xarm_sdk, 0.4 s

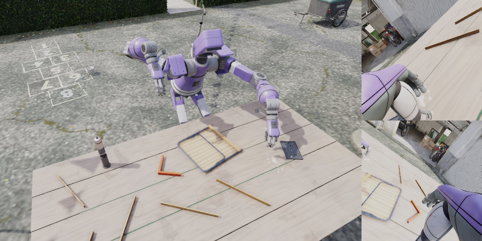R 369 -383 381, 0 0 -100, 100 0 0, 96, tips 15 -12 123, 21 106 124, 4 106 125, -13 107 122. L 745 143 95, 0 -1 -100, -95 32 0, 38, tips 15 -20 124, 24 -73 125, 6 -73 125, -10 -40 66. Base. Camera 1437 -676 1063, -71 28 -64, 37 93 -1
right.set_servo_cartesian([369.2, -382.9, 381.0, 179.9, 0.1, 90.0])
right.set_gripper_position(850)
right.move_thumb(14.9, -11.9, 123.1)
right.move_index(21.1, 105.6, 124.2)
right.move_middle(3.9, 106.2, 125.3)
right.move_ring(-12.6, 106.7, 121.6)
left.set_servo_cartesian([745.1, 143.1, 95.3, -179.9, -0.3, -108.8])
left.set_gripper_position(334)
left.move_thumb(14.7, -20.5, 124.1)
left.move_index(23.8, -73.1, 125.5)
left.move_middle(6.1, -73.2, 125.1)
left.move_ring(-10.1, -40.1, 65.9)
base.move(0.0, 0.0, 0.0)

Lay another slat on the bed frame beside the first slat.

right.set_servo_cartesian([369.2, -383.2, 380.9, 179.9, 0.1, 90.0])
left.set_servo_cartesian([745.0, 142.9, 95.4, -179.9, -0.2, -108.8])
left.set_gripper_position(333)
left.move_thumb(14.8, -20.2, 124.1)
left.move_index(23.7, -73.5, 125.5)
left.move_middle(6.1, -73.7, 125.1)
left.move_ring(-10.1, -40.1, 66.0)
base.move(31.5, -63.7, -3.0)
